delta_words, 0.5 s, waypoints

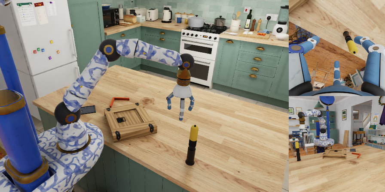R 173 575 873, -1 100 0, 82 1 -57, 99, tips 0 -58 147, 50 29 147, -50 29 147. Base. Camera 868, 0 49 87, 100 0 0

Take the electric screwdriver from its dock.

R right 66 down 2 near 65 tipright 1 open 1t500500500i500499500m500500500
